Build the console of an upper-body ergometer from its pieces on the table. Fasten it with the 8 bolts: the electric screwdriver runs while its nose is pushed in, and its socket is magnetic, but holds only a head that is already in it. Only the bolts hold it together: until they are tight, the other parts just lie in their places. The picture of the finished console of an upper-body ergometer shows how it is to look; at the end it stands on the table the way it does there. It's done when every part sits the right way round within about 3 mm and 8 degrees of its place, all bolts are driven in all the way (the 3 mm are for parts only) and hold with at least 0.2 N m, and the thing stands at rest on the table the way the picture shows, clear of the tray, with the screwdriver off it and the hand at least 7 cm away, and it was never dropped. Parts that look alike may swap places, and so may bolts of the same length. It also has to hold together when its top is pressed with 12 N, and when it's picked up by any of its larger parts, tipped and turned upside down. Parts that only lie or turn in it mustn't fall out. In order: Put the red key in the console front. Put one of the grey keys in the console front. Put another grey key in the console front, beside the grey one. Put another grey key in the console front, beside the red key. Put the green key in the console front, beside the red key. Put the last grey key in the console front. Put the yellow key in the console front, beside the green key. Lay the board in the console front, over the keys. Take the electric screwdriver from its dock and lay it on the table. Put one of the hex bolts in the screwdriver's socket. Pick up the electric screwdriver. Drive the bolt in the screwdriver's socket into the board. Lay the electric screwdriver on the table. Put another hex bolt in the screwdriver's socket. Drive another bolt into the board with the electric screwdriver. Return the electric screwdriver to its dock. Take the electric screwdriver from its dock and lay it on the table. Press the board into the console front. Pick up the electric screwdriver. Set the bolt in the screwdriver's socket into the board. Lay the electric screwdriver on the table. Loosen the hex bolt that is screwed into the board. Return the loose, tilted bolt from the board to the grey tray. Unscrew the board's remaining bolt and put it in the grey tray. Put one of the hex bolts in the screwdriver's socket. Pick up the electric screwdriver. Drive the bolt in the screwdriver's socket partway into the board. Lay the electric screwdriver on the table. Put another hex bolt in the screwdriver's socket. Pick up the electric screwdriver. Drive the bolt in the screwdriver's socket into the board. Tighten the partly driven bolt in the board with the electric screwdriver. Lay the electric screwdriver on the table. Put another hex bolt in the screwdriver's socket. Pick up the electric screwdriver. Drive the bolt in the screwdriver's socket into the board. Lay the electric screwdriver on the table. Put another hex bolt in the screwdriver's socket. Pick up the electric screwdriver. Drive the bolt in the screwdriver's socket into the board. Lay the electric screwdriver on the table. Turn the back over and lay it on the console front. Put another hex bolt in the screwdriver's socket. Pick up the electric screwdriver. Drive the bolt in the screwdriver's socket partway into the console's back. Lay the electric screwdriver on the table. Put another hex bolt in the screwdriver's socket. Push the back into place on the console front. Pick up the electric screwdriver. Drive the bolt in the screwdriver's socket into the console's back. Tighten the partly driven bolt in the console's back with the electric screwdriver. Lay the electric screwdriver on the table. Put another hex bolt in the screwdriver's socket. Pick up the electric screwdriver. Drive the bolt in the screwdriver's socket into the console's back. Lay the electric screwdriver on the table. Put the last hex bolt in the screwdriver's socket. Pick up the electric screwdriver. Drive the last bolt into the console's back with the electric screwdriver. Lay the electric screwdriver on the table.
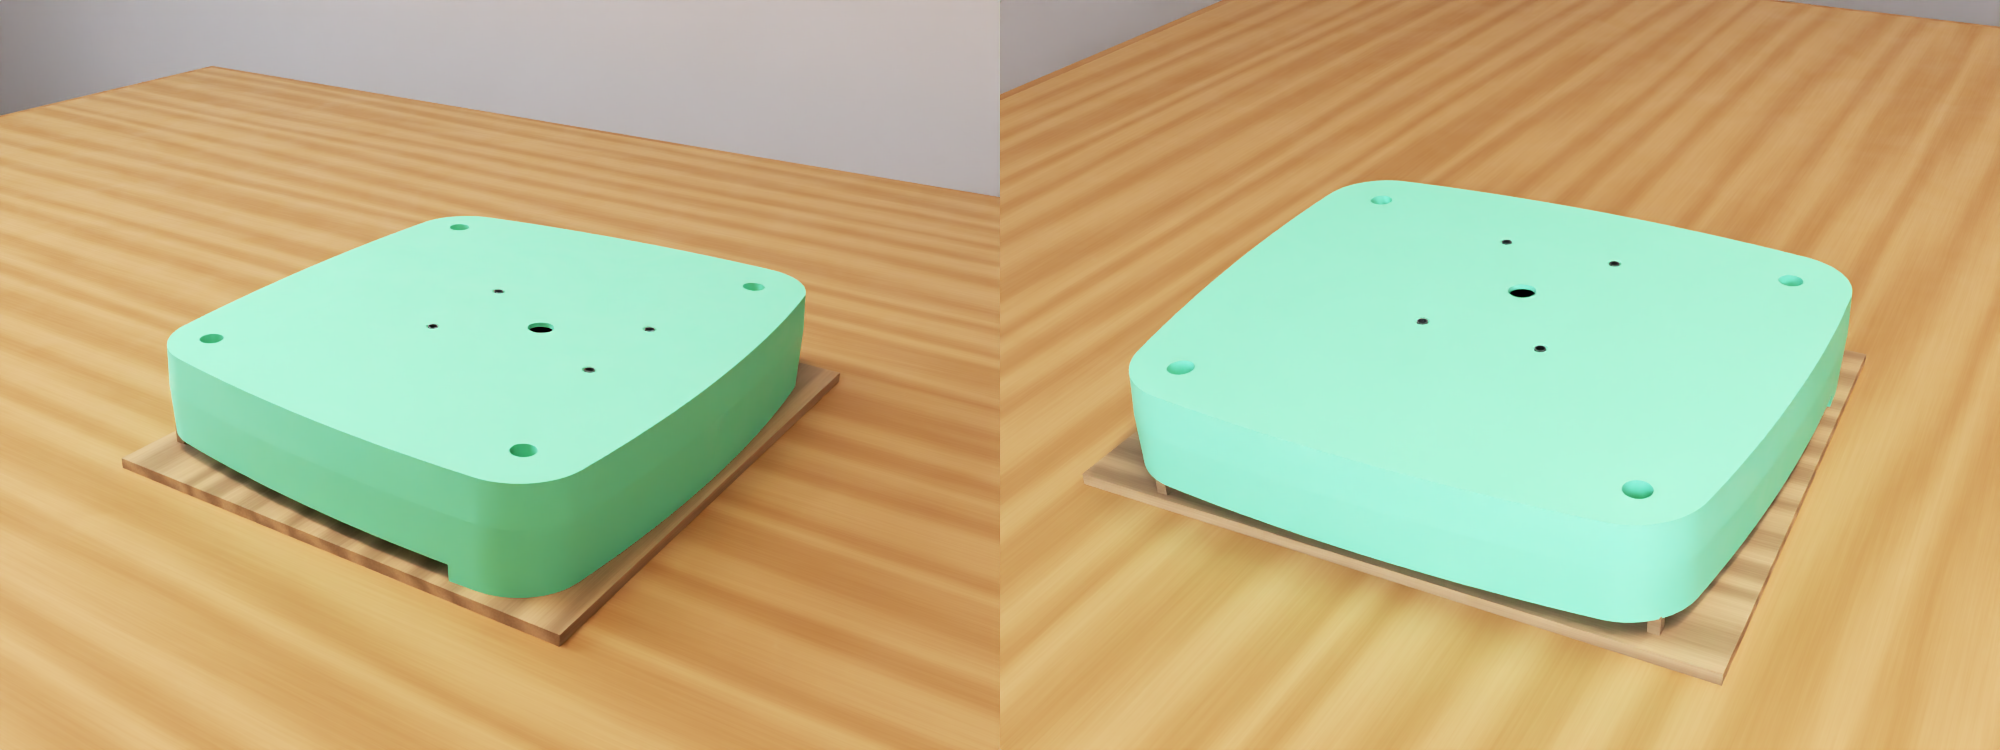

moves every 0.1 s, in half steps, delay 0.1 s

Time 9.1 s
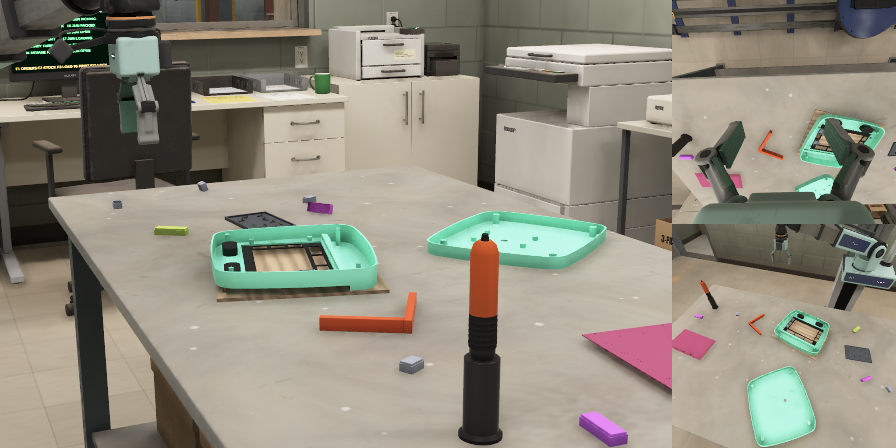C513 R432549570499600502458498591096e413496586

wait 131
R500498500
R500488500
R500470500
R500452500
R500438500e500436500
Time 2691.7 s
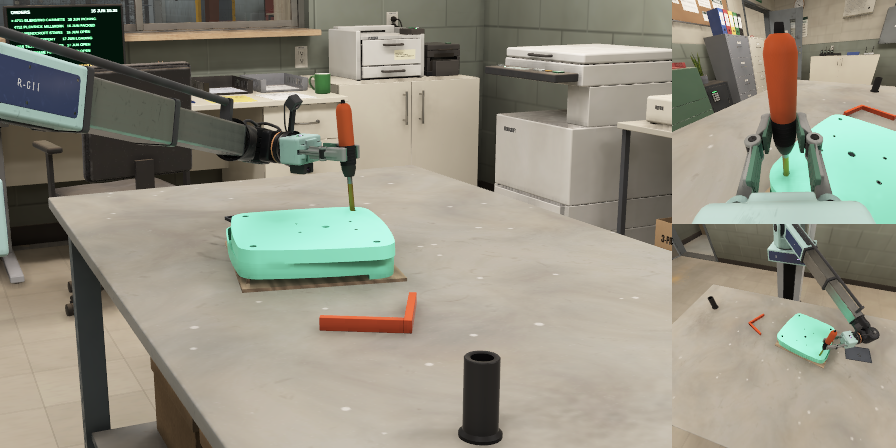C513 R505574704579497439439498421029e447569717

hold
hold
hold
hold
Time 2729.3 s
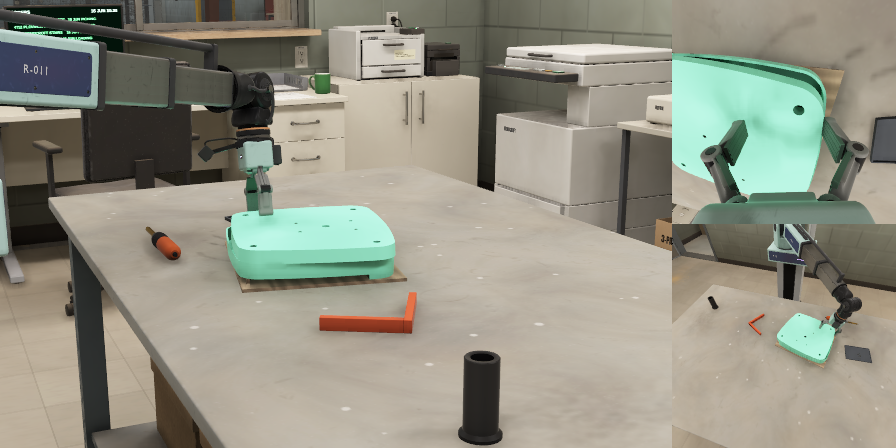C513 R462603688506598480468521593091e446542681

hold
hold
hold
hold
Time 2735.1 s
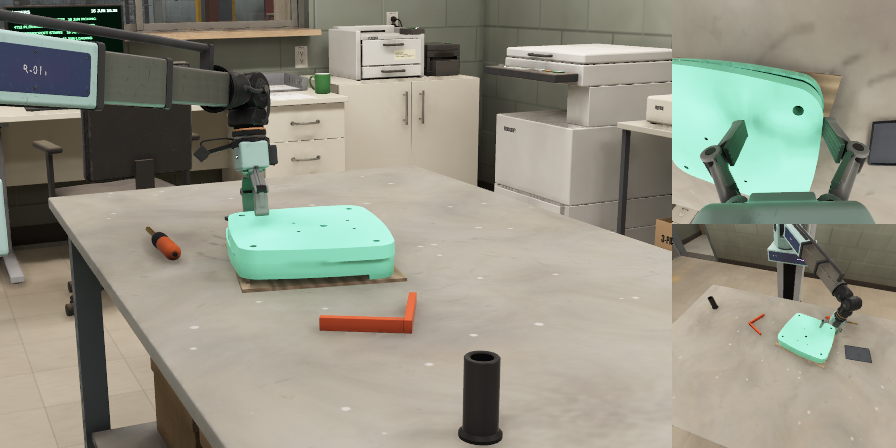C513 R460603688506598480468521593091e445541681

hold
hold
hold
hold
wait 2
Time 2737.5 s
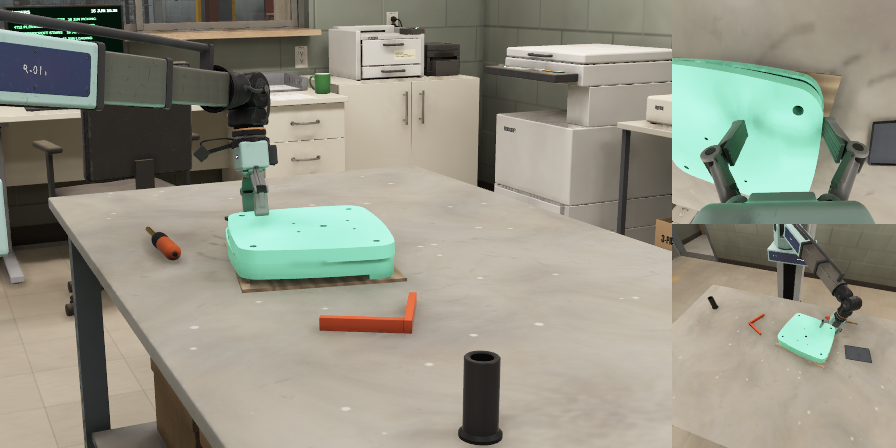C513 R460603688506598480468521593091e445541681

hold
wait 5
R498500494
hold
R497498493
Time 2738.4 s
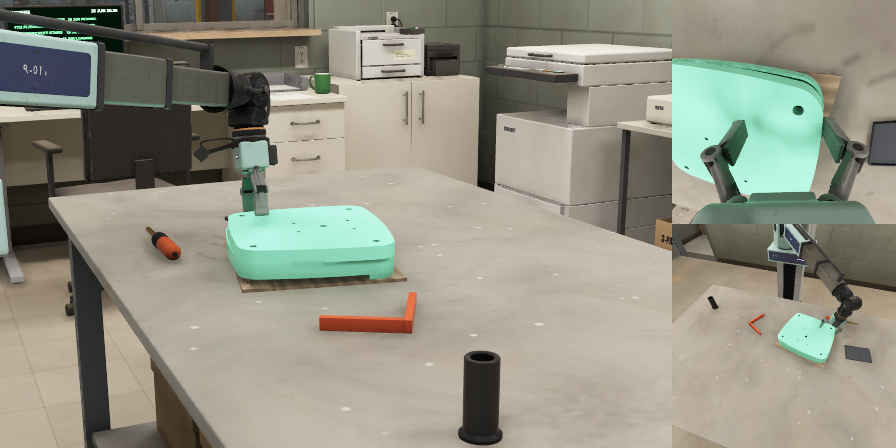C513 R460603688506598480468521593091e445541681

R497498493
hold
R497498493
hold
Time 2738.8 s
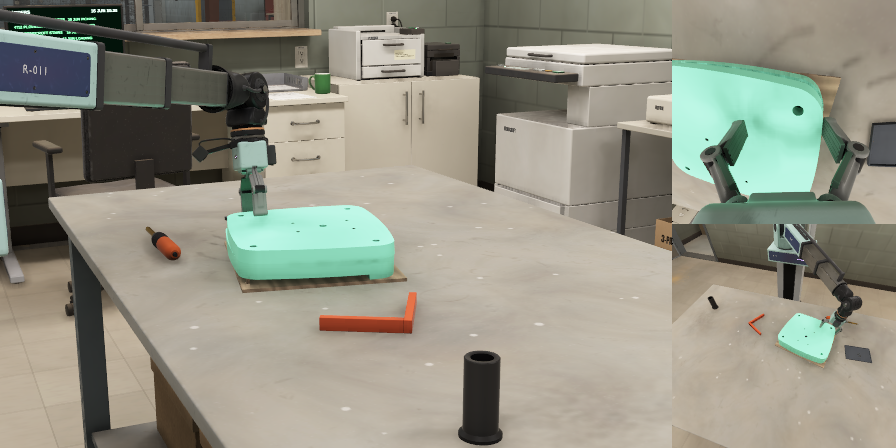C513 R459603688506598480468521593091e444541680

R498500494
R498500494
hold
R500498494
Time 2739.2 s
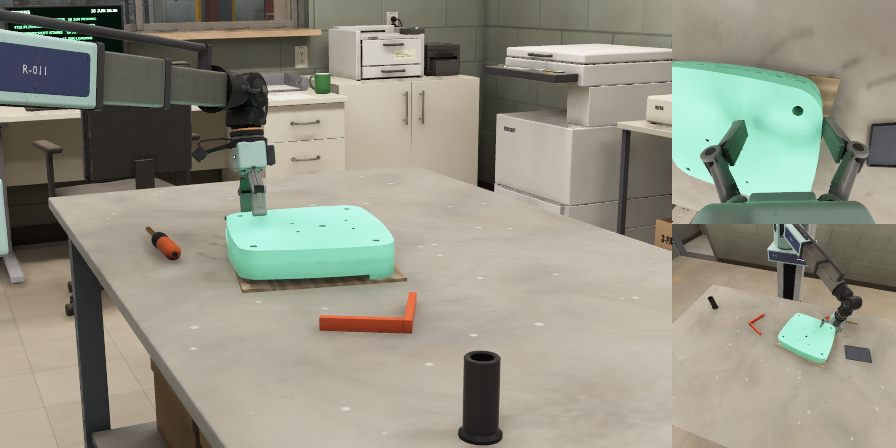C513 R459603688506598480468520593091e444542680

hold
hold
hold
hold
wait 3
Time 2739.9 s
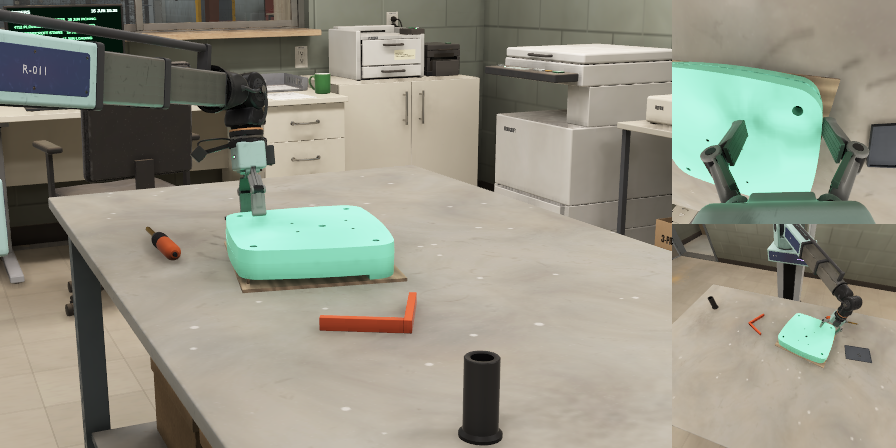C513 R459603688506598480468521593091e444541680

hold
hold
hold
hold
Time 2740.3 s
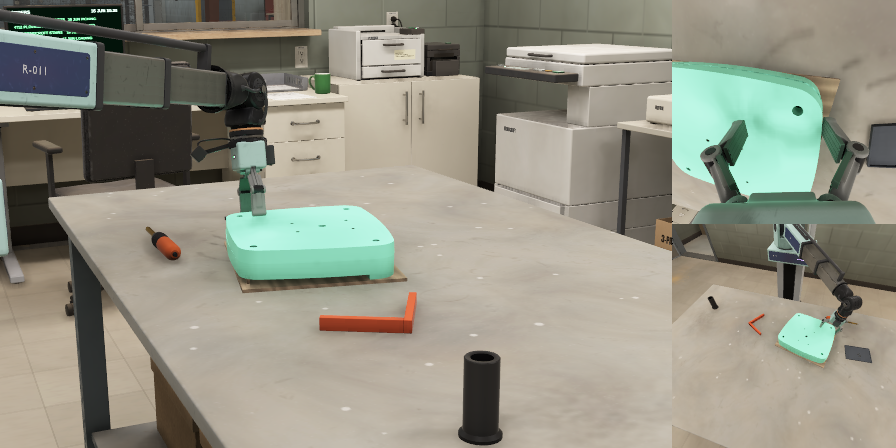C513 R459603688506598480468521593091e444541680

hold
hold
hold
hold
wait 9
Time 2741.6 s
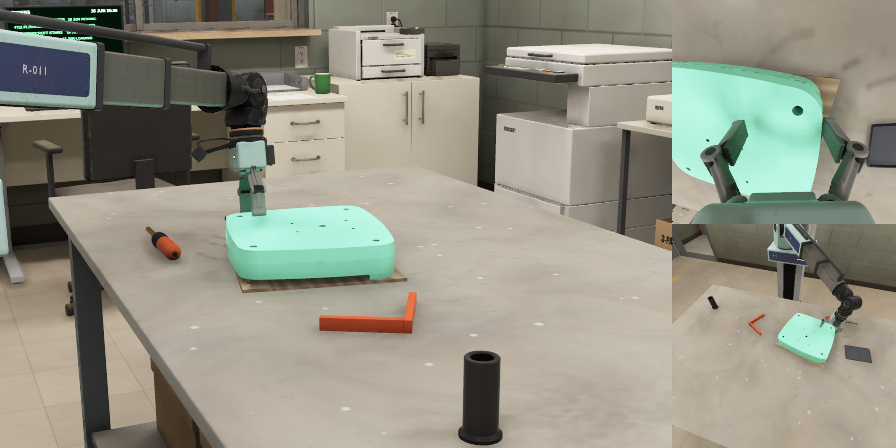C513 R459603687506598480468521593091e444541680

hold
hold
hold
hold
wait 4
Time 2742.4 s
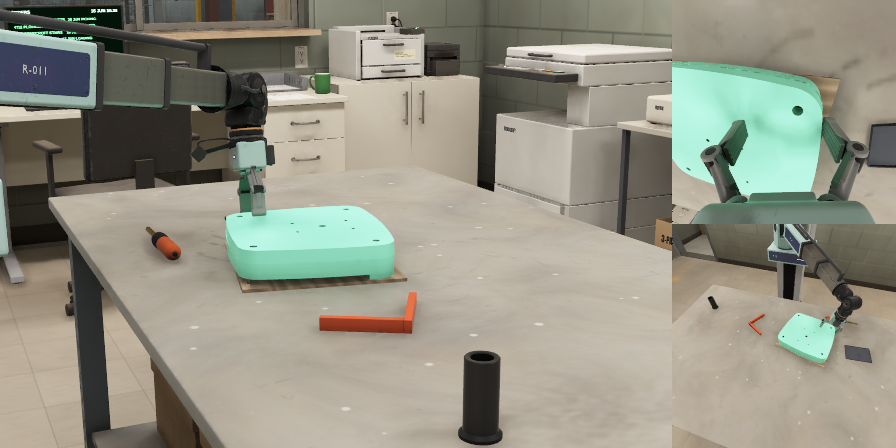C513 R459603687506598480468521593091e444541680

hold
hold
hold
hold
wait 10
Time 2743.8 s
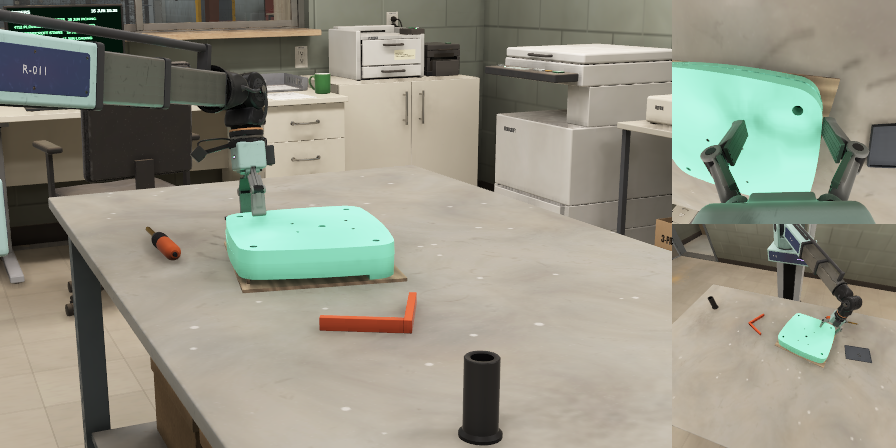C513 R459603687506598480468521593091e444541680

hold
hold
hold
hold
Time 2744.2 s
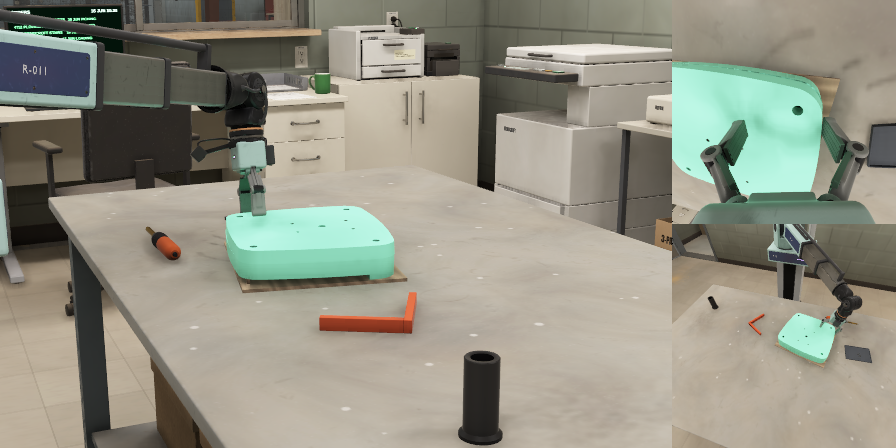C513 R459603687506598480468521593091e444541680

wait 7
R500500496
hold
R499502496
hold
R500502496
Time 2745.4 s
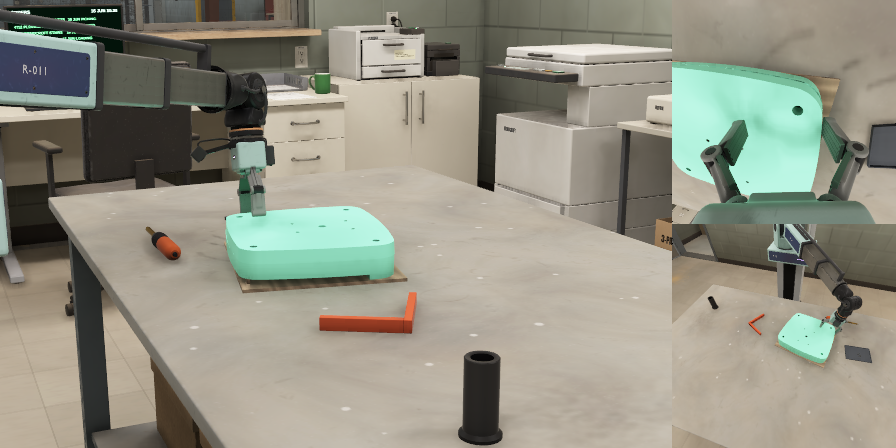C513 R459603687506598480468521593091e444542680

R500502496
hold
hold
R501502497
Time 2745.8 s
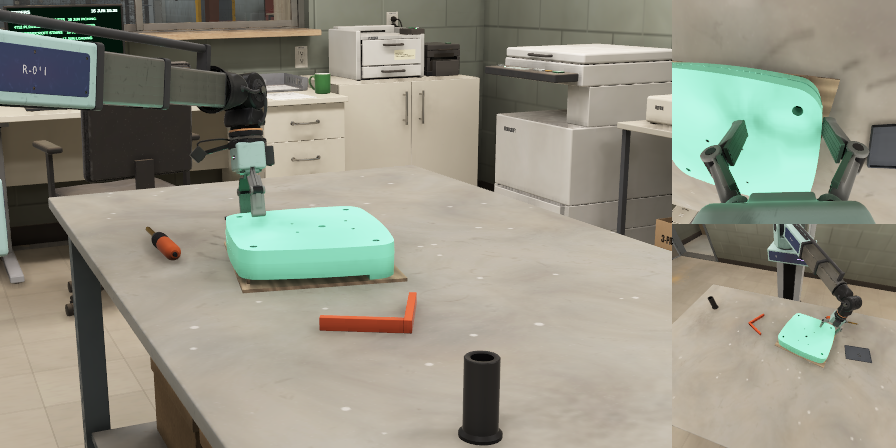C513 R458603687506598480468520593091e443542680

hold
hold
hold
hold
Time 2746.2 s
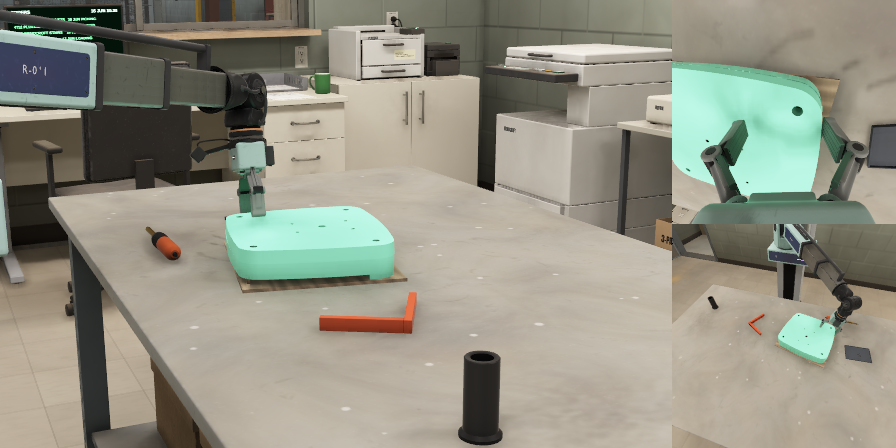C513 R458603687506598480468520593091e443542680

hold
hold
hold
hold
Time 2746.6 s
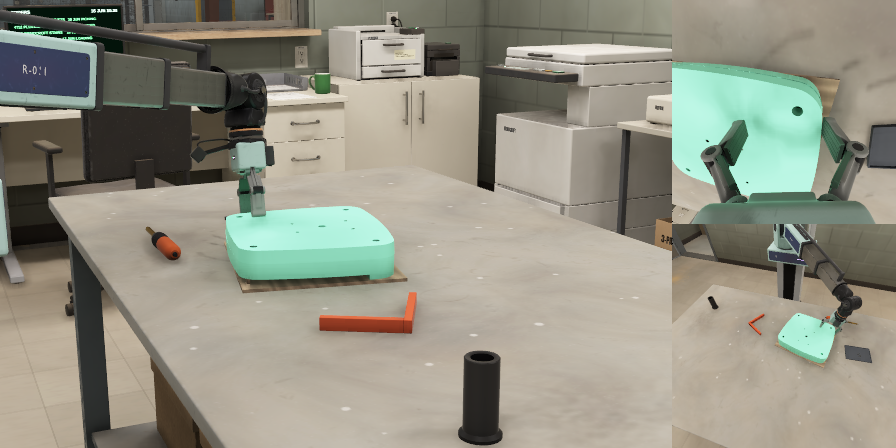C513 R458603687506598480468521593090e443542680

hold
R500502500
R499502503
R498502505
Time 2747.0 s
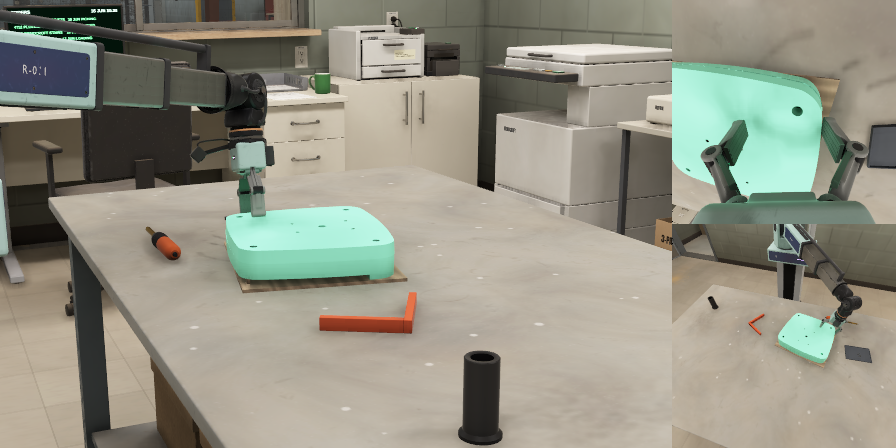C513 R458603687506598480468521593090e443542680

hold
R500500504
hold
hold
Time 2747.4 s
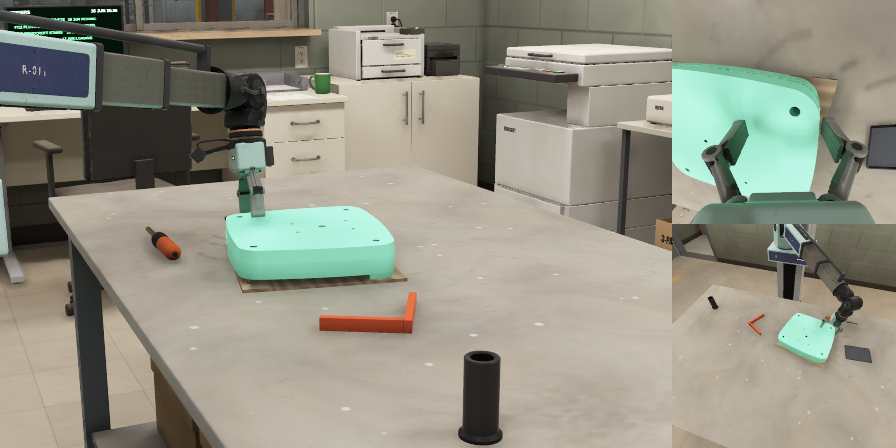C513 R458603688506598480468521593090e443542681

hold
hold
hold
hold
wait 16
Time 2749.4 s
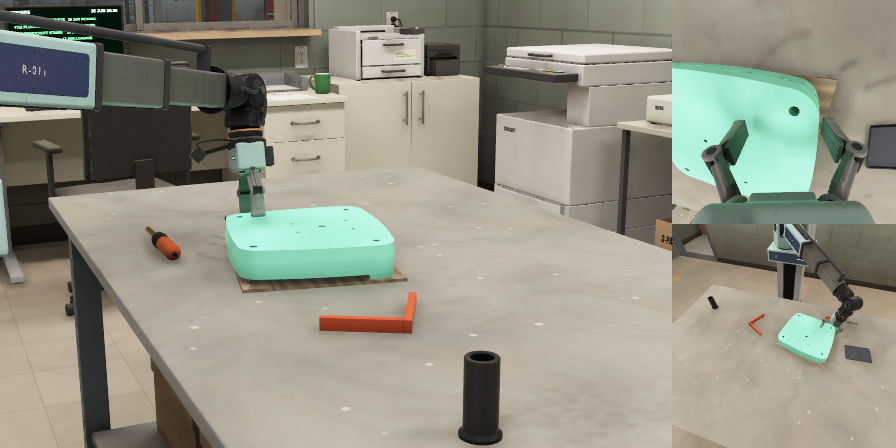C513 R458603688506598480468521593090e443542681

hold
hold
hold
hold
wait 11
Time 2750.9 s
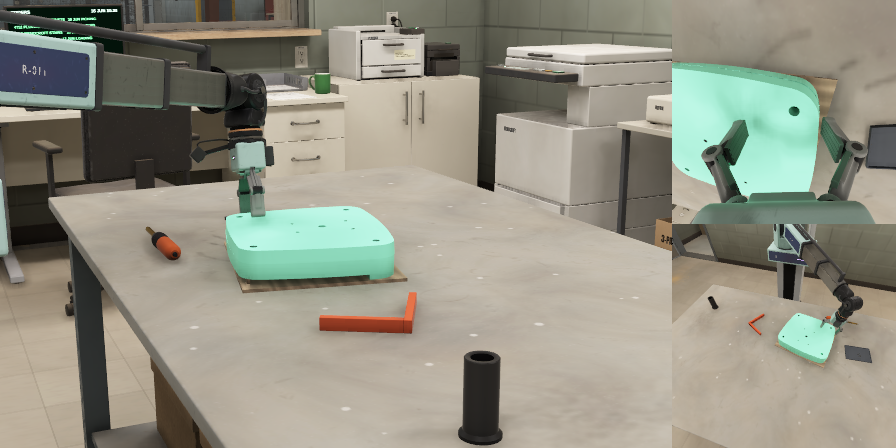C513 R458603688506598480468521593090e443542681

hold
hold
hold
hold
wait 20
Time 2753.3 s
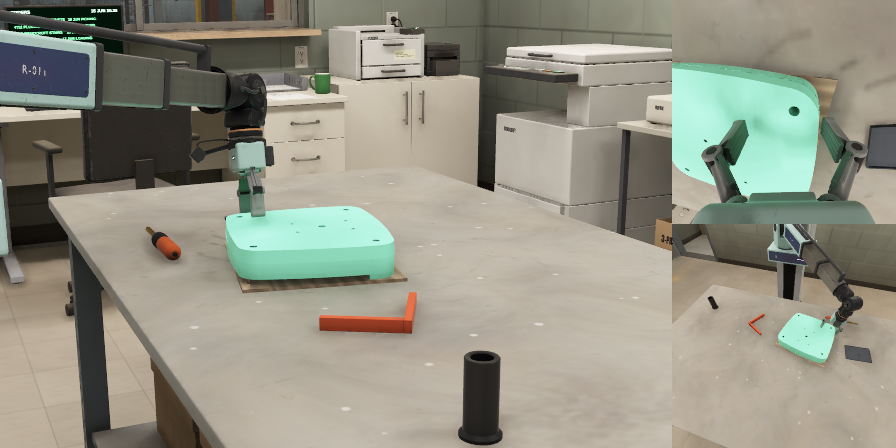C513 R458603688506598480468521593090e443542681

hold
hold
hold
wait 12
R500492500
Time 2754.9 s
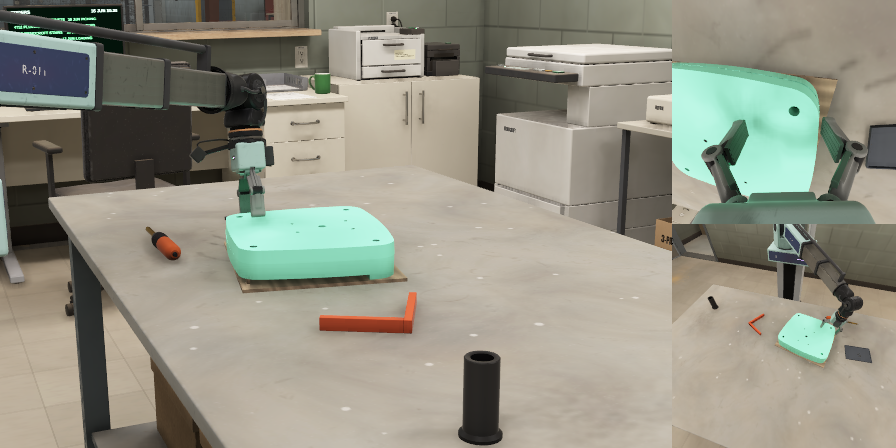C513 R458603688506598480468521593090e443542681

R499478503
R497462503500498500500
R491450506501494502500
R483454505501482504495
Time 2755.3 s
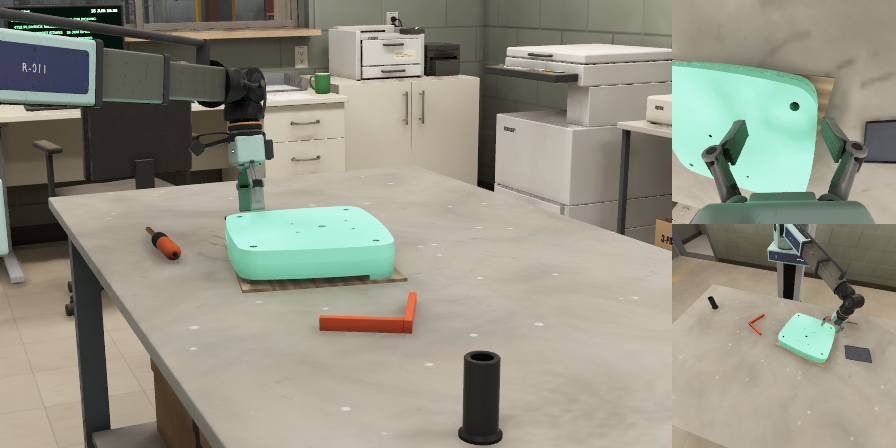C513 R458600689506598480468521592090e443539682

R469474503502464506500
R456494502503450507490
R446510504503440507500
R443516503504436509495
